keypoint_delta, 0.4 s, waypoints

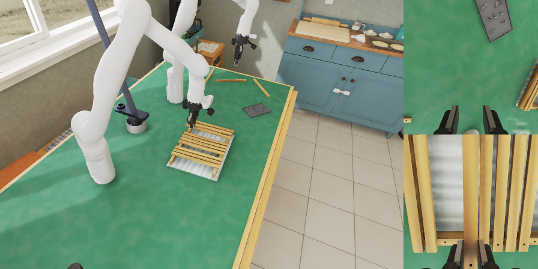R -2 784 938, -5 100 1, -34 -1 -94, 15. L 238 658 1370, -16 92 -36, 1 -36 -93, 29. Camera 889, 4 67 74, 100 -5 0

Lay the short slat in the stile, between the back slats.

R499507500499501497502501505 L514512570525526548519505554
